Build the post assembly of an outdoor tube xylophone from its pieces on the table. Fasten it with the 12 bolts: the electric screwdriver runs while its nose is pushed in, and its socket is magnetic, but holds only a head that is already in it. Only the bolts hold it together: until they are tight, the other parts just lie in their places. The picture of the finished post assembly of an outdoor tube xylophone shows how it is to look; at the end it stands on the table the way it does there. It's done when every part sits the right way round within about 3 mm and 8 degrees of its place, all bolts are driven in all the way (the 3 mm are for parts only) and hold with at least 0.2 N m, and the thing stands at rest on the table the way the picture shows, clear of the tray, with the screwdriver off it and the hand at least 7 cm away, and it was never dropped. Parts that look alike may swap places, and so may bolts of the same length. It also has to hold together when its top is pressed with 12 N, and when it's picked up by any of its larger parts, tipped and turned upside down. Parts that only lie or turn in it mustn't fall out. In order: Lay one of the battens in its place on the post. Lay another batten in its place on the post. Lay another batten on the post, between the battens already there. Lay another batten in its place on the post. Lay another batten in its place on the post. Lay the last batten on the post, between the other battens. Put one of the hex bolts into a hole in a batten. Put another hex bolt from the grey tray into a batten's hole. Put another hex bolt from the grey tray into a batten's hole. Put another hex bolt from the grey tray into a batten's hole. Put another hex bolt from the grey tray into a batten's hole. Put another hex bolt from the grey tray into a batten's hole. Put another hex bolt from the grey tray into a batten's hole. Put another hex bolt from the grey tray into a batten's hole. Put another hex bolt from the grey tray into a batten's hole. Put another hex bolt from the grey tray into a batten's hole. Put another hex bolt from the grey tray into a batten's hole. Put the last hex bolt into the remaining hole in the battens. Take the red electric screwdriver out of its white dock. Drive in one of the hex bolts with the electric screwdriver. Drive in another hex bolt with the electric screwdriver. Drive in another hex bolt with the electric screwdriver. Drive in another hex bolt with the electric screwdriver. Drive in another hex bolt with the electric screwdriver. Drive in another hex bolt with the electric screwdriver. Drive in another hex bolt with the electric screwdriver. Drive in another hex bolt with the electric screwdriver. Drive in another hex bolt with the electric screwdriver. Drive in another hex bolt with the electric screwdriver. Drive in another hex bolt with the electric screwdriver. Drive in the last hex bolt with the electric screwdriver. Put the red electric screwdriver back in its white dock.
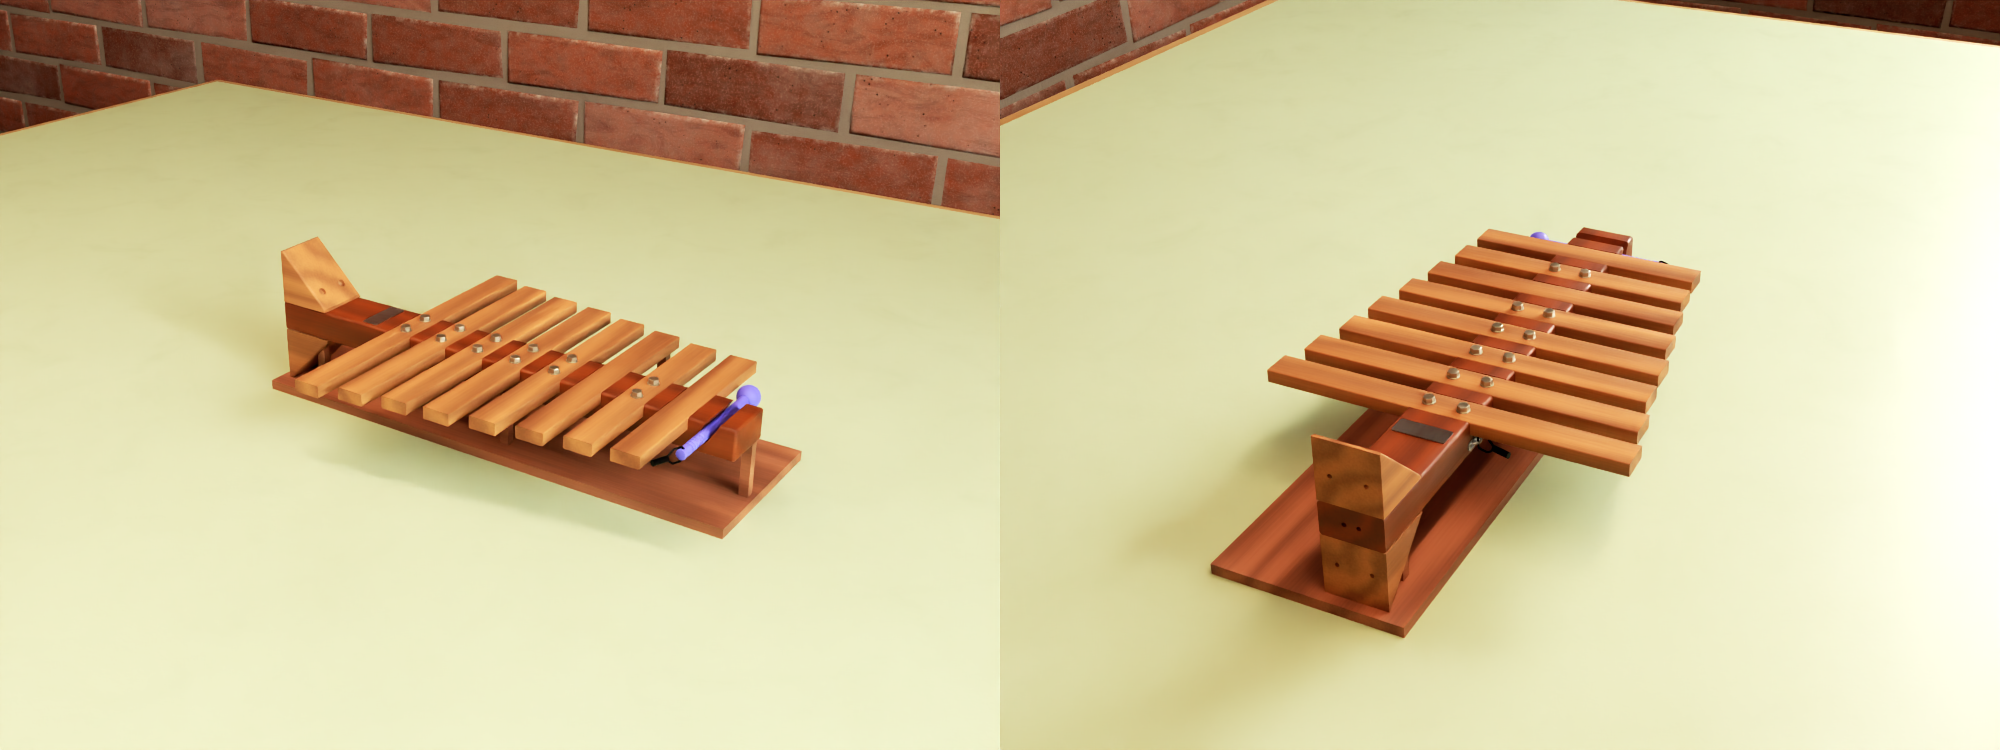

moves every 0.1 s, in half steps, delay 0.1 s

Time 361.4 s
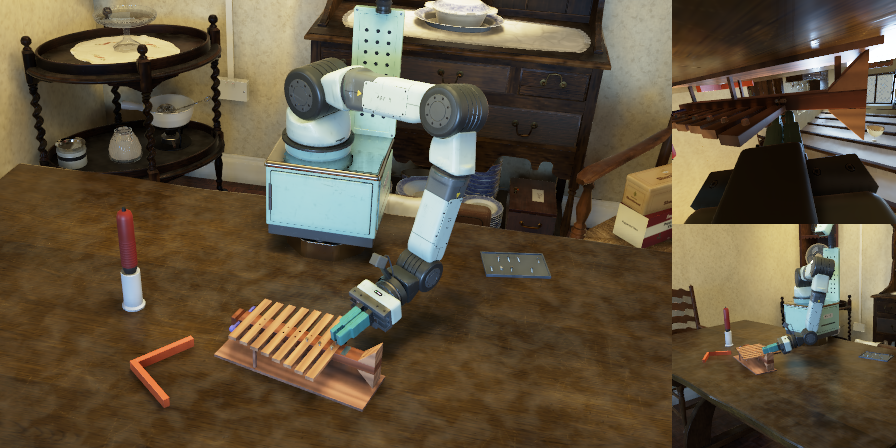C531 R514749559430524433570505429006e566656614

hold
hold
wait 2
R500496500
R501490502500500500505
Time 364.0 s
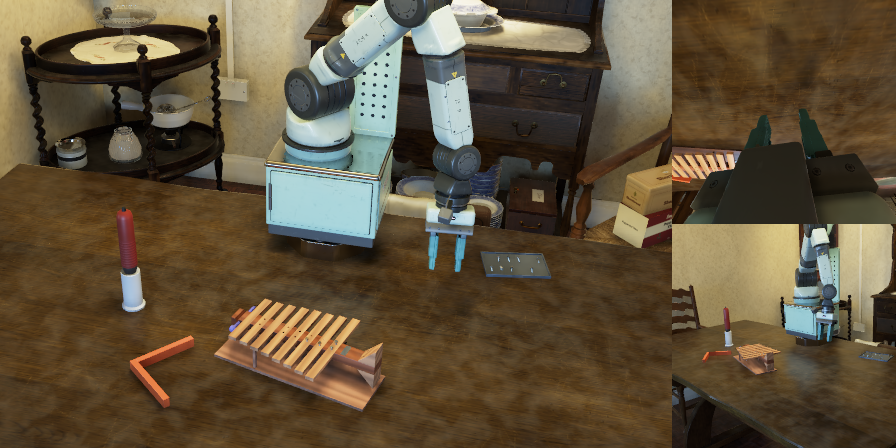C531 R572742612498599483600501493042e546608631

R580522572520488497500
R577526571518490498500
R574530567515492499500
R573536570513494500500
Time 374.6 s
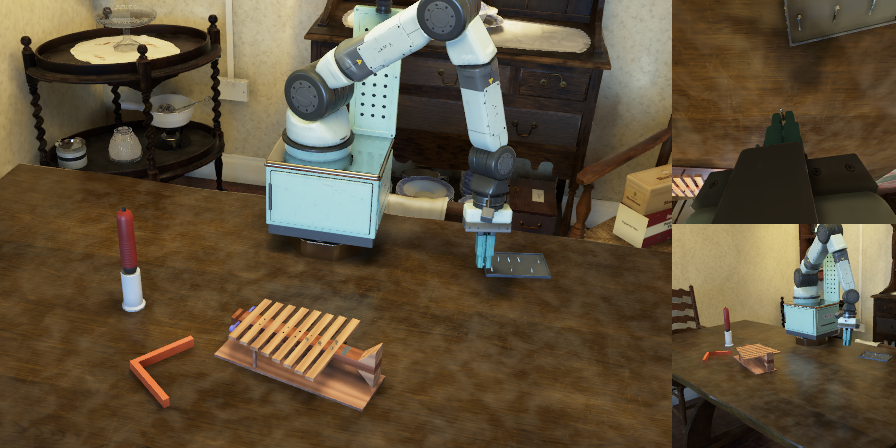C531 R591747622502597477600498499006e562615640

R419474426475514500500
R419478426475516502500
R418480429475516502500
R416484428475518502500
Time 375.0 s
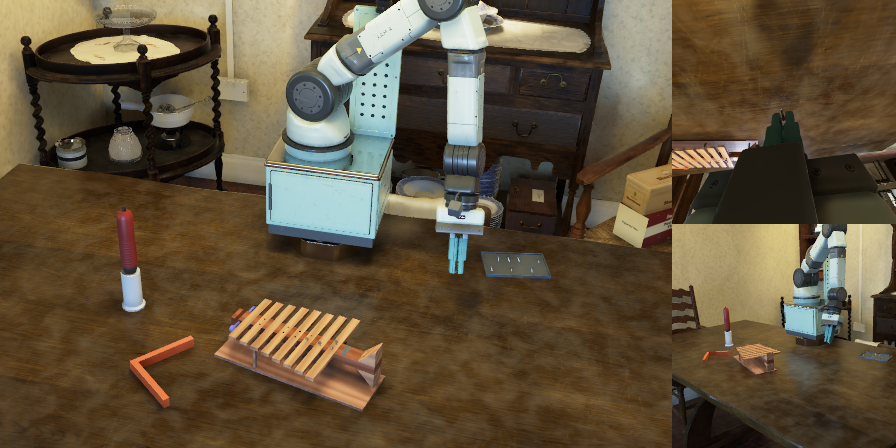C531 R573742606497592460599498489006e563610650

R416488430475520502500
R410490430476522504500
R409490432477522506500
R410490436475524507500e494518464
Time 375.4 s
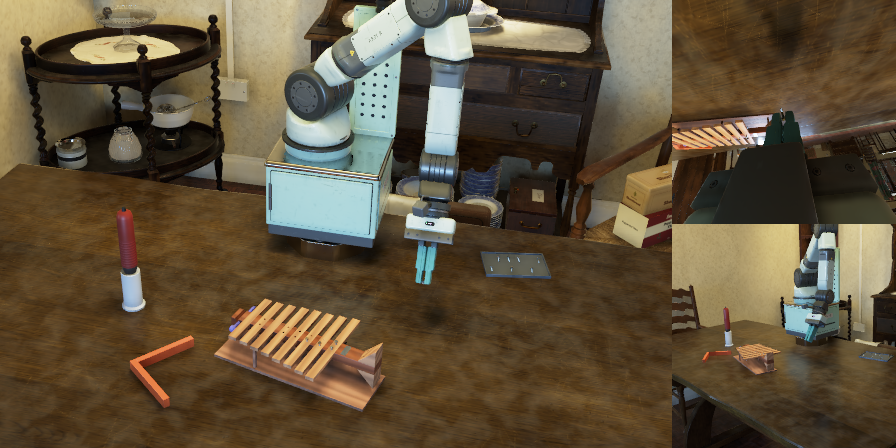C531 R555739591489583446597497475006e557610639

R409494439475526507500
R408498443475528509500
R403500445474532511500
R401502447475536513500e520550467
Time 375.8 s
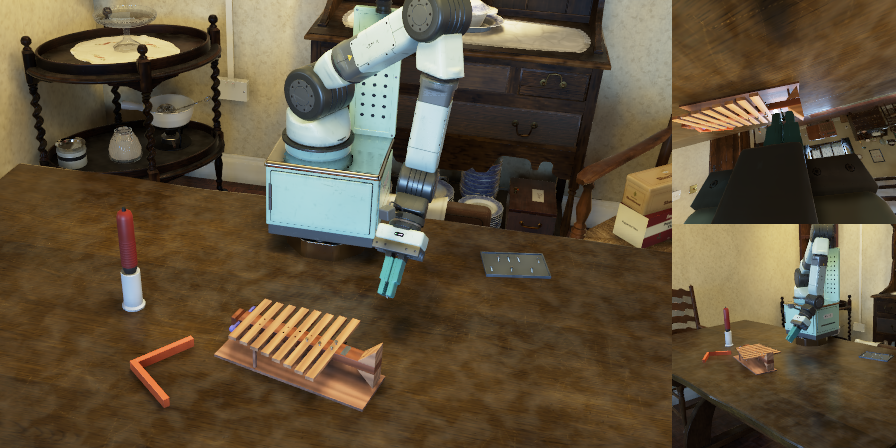C531 R536738578472572436590496457006e556615631

R399506448476540515500
R400510454476540517500
R400514463478538516500
R414520473485530512500
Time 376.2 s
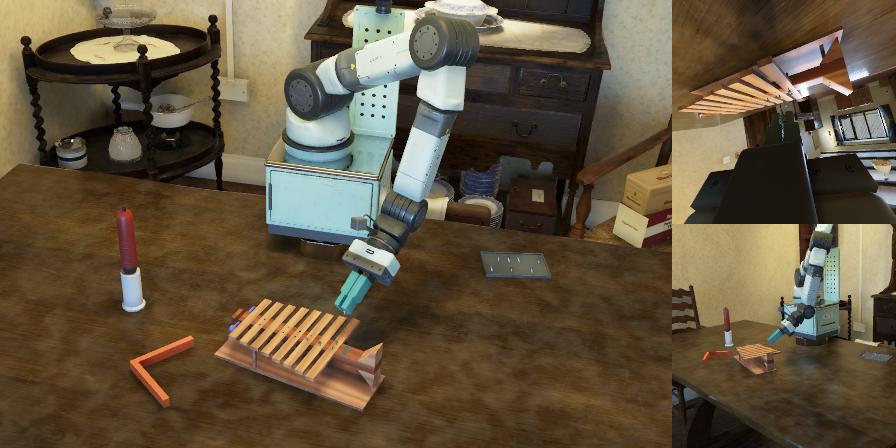C531 R514740568447556436575495434006e559627623

R432524481490520508500
R459524491496510506500
R480518496
R493508498
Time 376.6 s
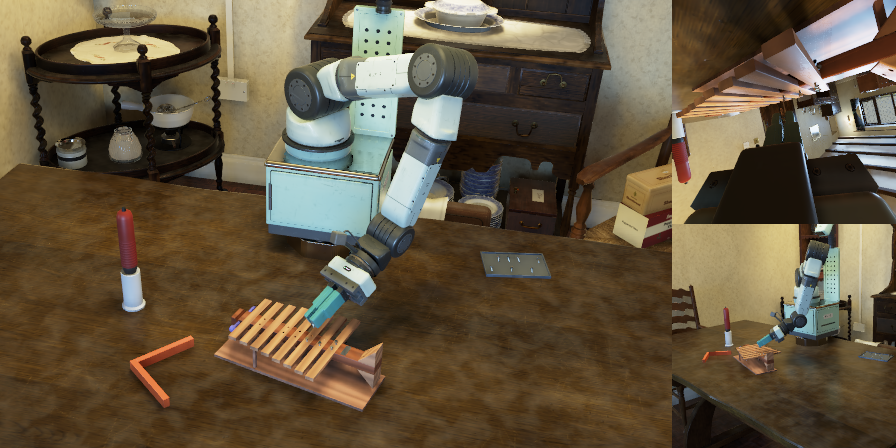C531 R502745564436549440566495425006e559638615

hold
hold
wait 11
R500502500
R500506500
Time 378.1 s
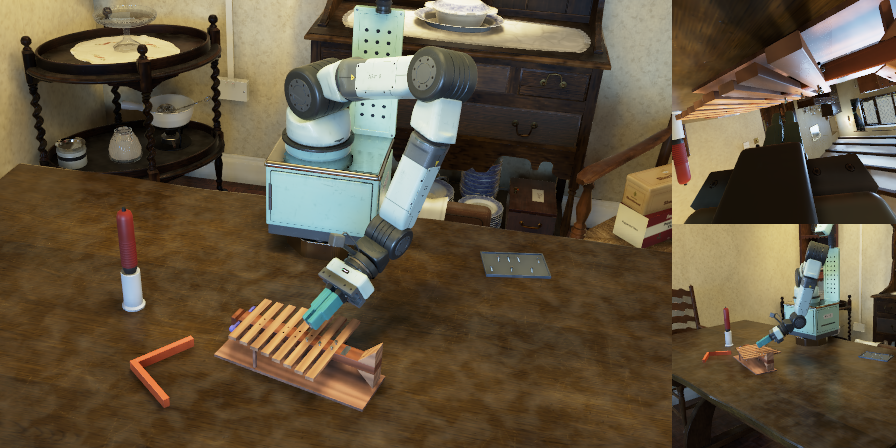C531 R502745564436549440566495425006e559639614

R500508500
R499510498
R499510498
R500510500
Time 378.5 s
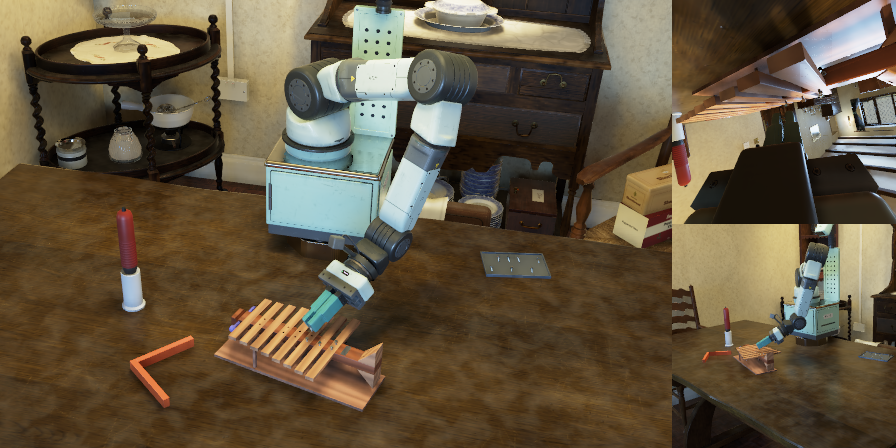C531 R501747564436549440566495425006e559640614

R502508499
R502506499
hold
hold
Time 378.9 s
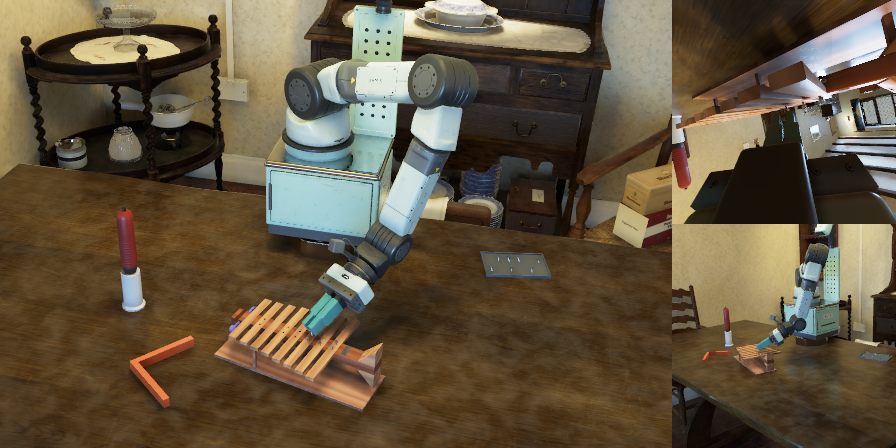C531 R502748564436549440566495425006e559642613

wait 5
R500502500
R500504500
R500504500
R500504500
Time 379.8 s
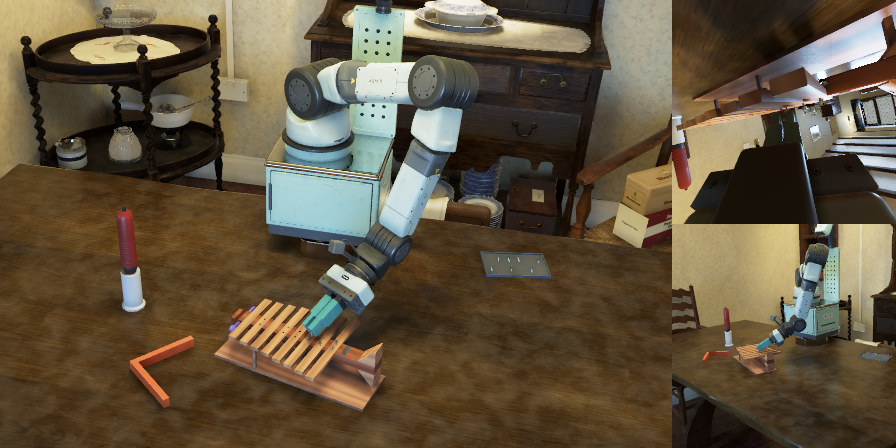C531 R502749564436549440566495425006e559643613

R499504498500494500500
R501504497500488500500
R501502497499488498500
hold
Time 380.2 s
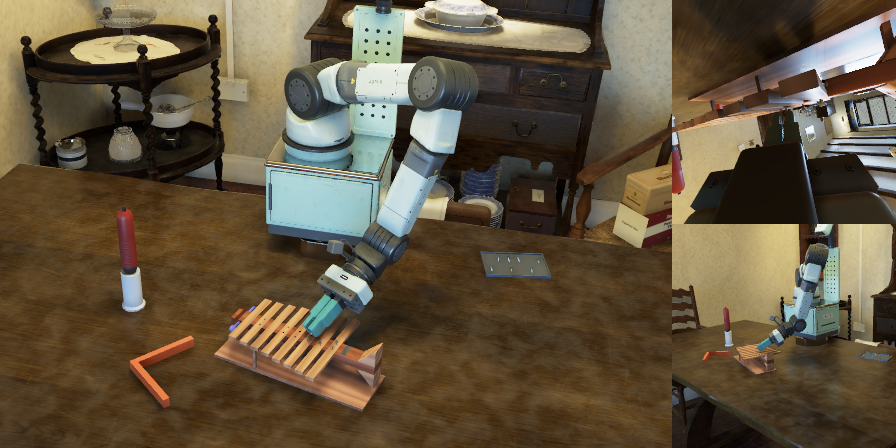C531 R502749564440548437570495429006e559643613

hold
R500502500500504500500
R501502502500510500500
R499502503500514500500
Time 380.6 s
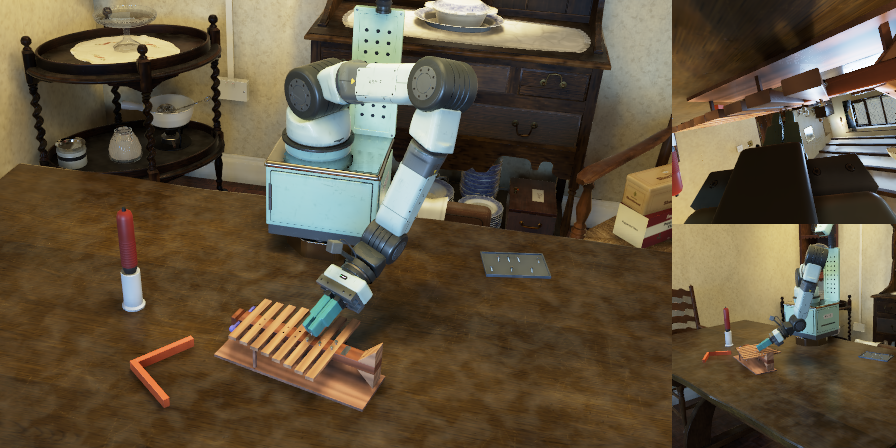C531 R502749564439549437570495429006e559643613

R499500503500514500500
R498500501500514500500
R498502501500512500500
hold
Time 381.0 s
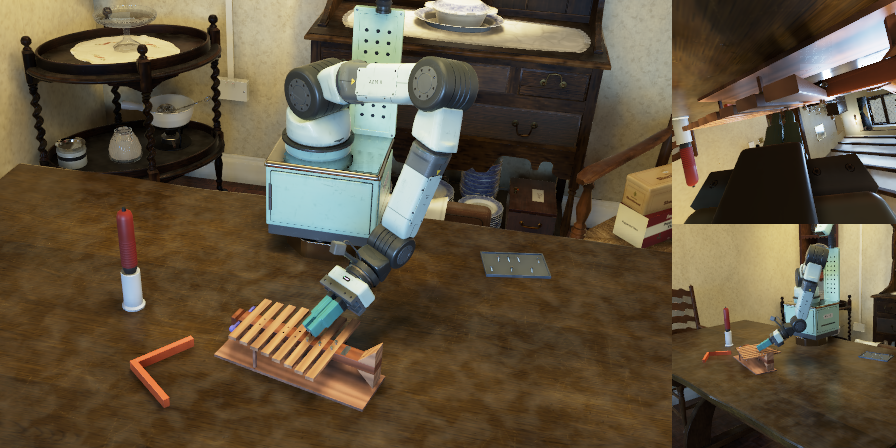C531 R502749564433549443562494422006e560643613

R498502501
R499502498500496500500
R499502496500490500500
R499502496500486500500
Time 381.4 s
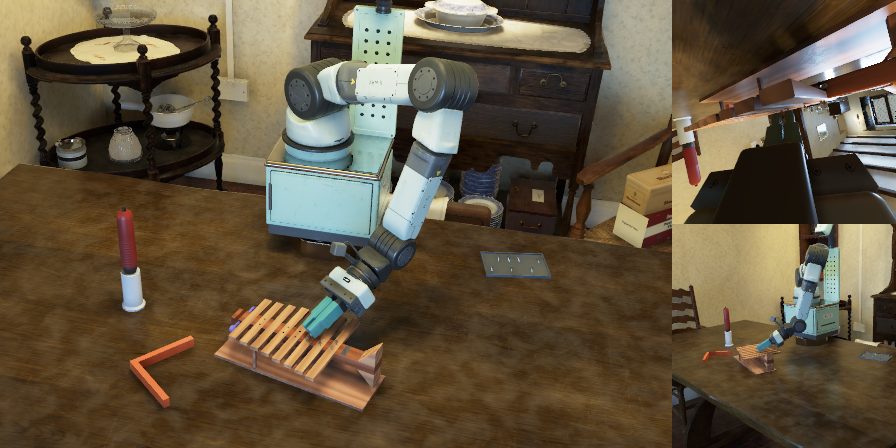C531 R501750564433549443562495422006e559643613

R501500497497488503500
R501500497494494508500
R500500500491502510500
R499500503491508510500
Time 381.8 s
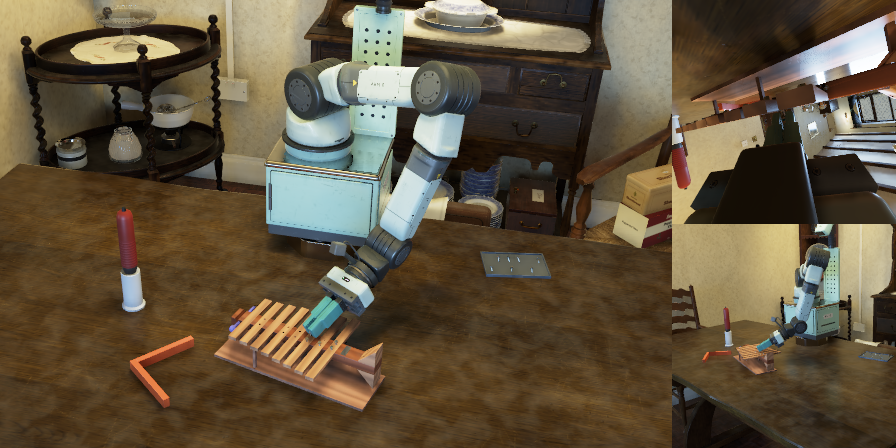C531 R502750564436545438567495426006e561645613

R501498502491504510500
R503498501491498510500
R503500501491496510500
R503502501492498507500
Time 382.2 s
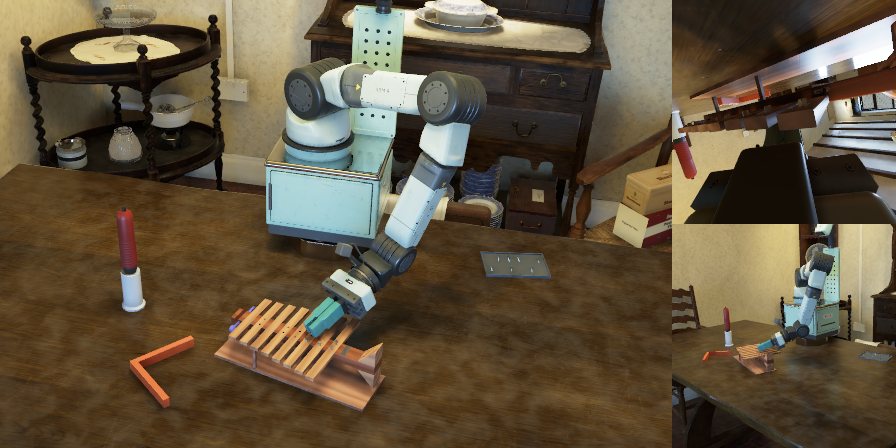C531 R502750565432536436567494426006e564650615

R501502502495500504500
R500502500
R500502500
R500504500
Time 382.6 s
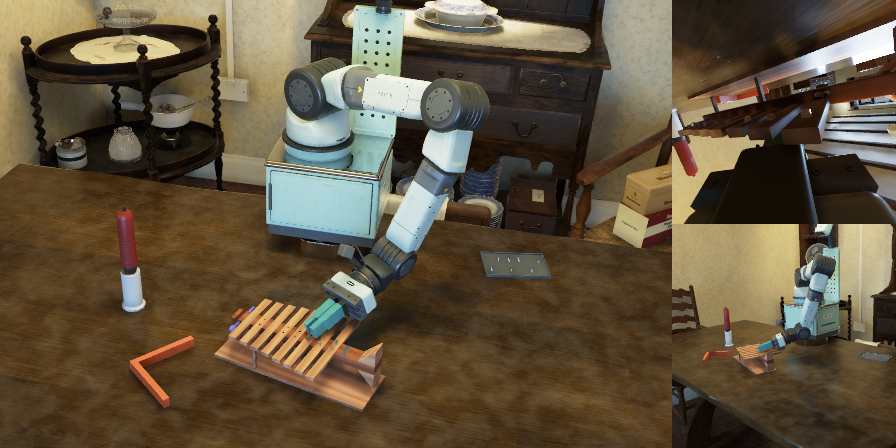C531 R502750565431532435567494426006e566654615

hold
R500504500
hold
hold
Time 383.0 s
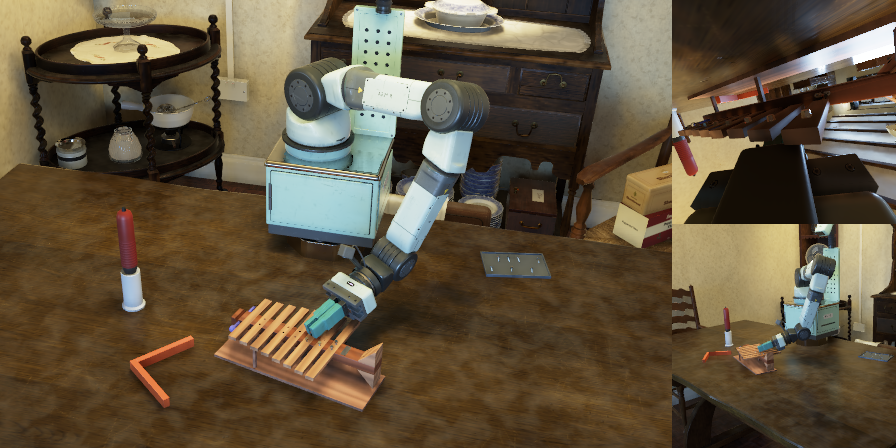C531 R502750565431532435567494426006e566654615

hold
hold
Re437480448
hold
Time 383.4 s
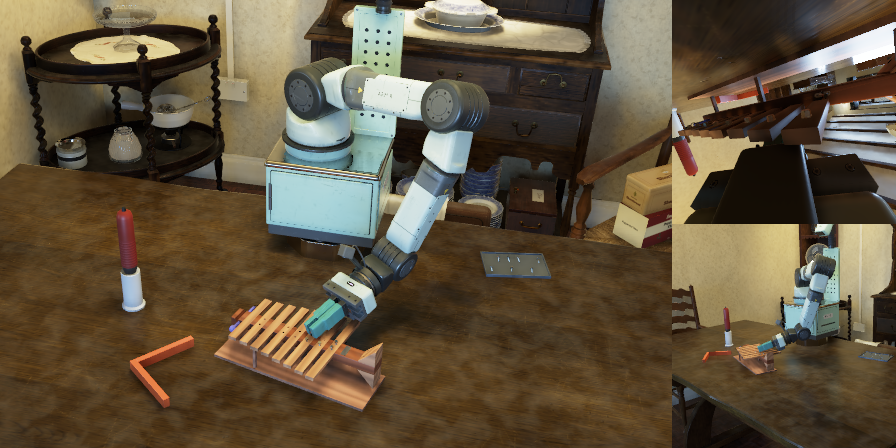C531 R502750565431531435567494426006e566654615

hold
hold
hold
hold
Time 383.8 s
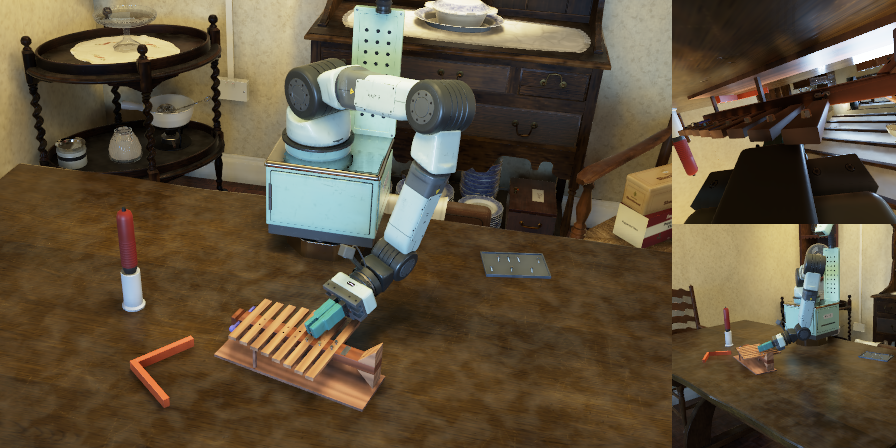C531 R502750565431532435567494426006e559652609

hold
hold
hold
hold
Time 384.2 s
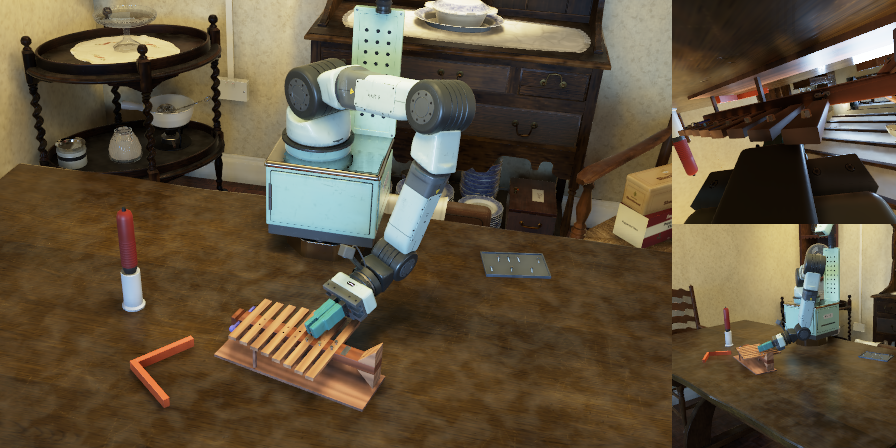C531 R502750565431532435567494426006e559652609

hold
hold
hold
hold
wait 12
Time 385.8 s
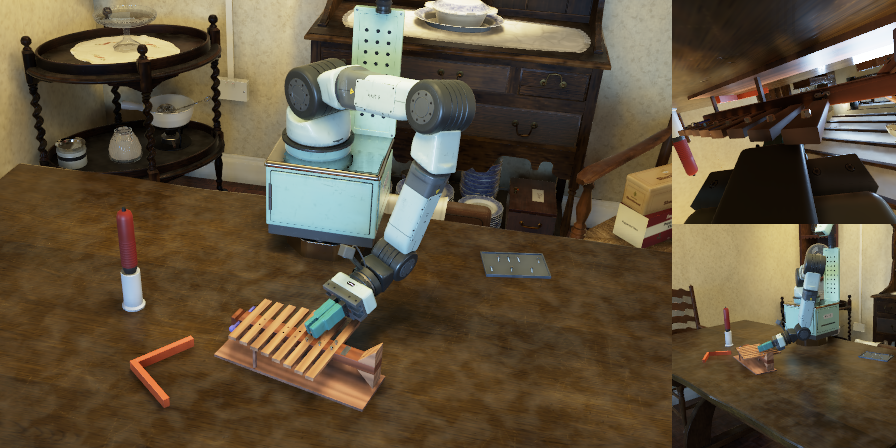C531 R502750565431532435567494426006e559652609

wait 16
R500502500
R500500500
hold
R500500500500500500515
R500500500500500500506
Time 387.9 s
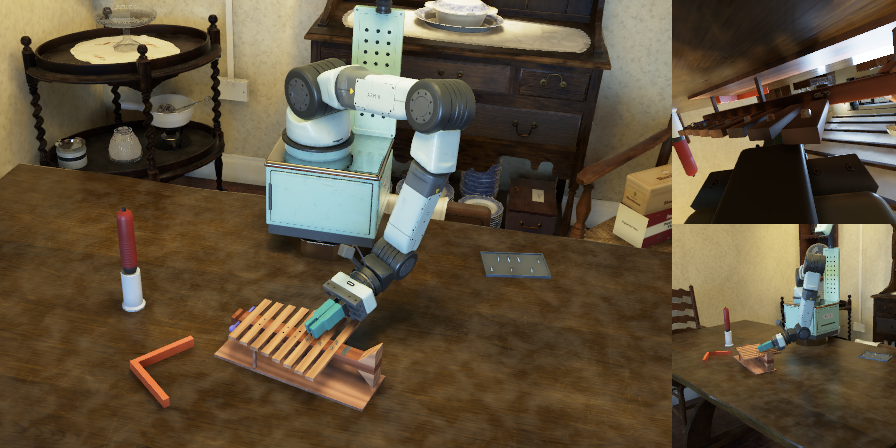C531 R502750565431532435567494426006e559651609

hold
hold
hold
R500496500
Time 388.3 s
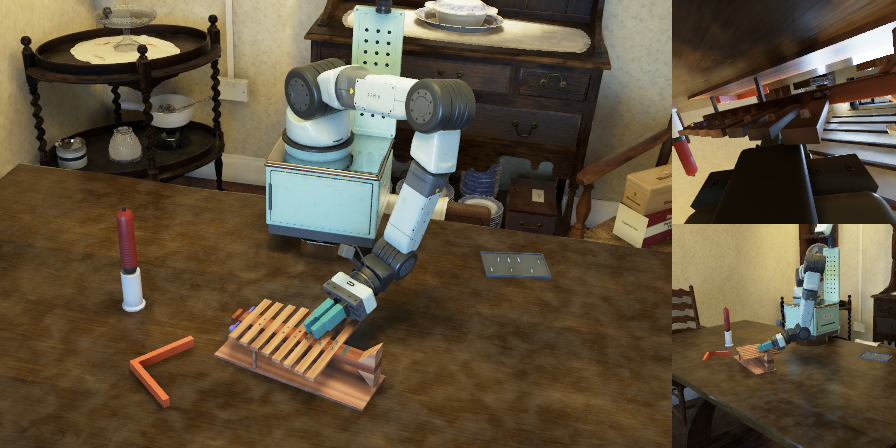C531 R502750565431532435567494426012e559651609

R500492500
R505482502502502499500
R511472507502504499505
R525466517504514494500
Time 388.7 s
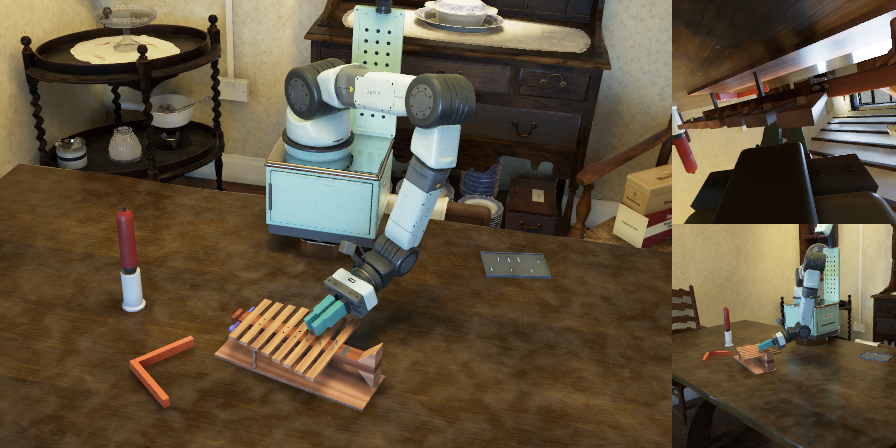C531 R503747565431533436566494425012e558649609

R539466527509526489509
R553472537513538483500
R566480545514546478504
R573486553512550475500
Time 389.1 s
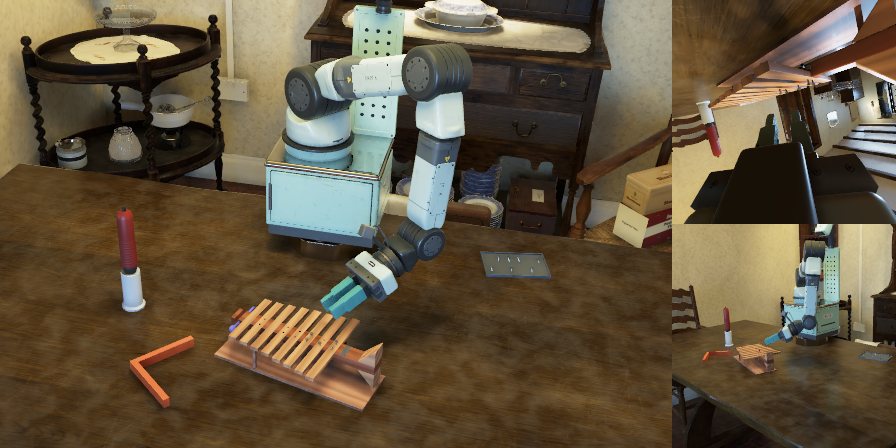C531 R512741571423544453549494413025e556637613

R582488560511554471503
R588490565511554471500
R595492567508554470504
R596496568505552471500
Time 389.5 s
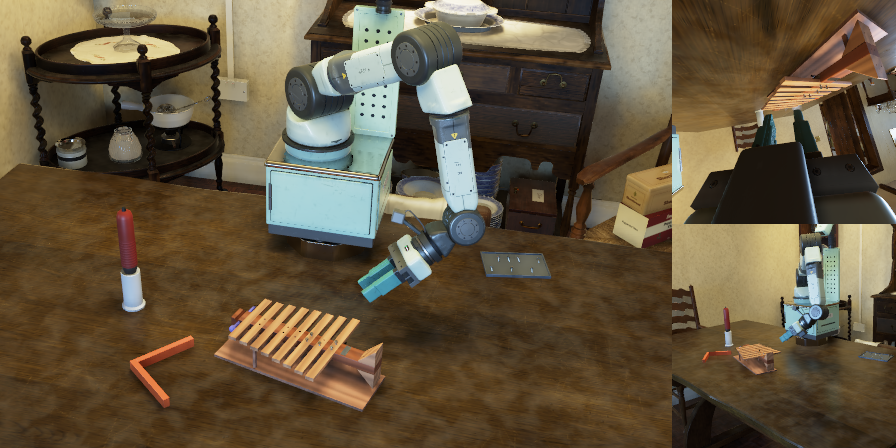C531 R530738584423562487513495401032e551628614

R601500571501552472503
R601502571499552473500
R599504567495550472503
R598508570493550473500
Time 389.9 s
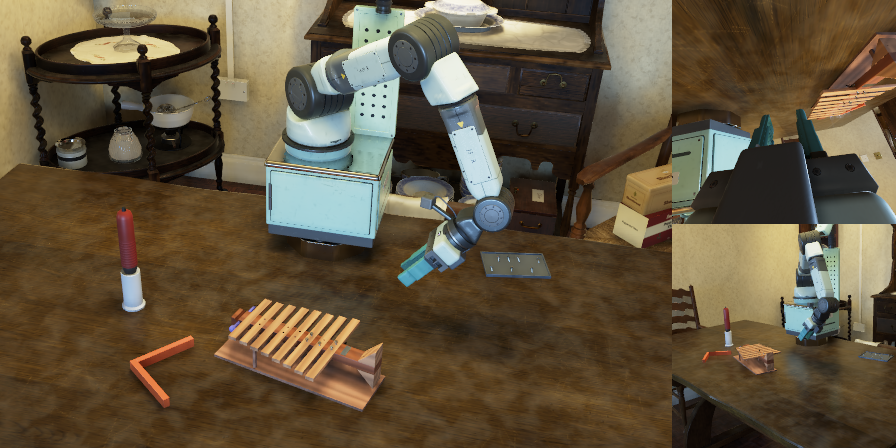C531 R550738598437576513476496403038e549626615

R600510573491548475504
R594512571490548476500
R594514569488548477500
R593516565486546477500
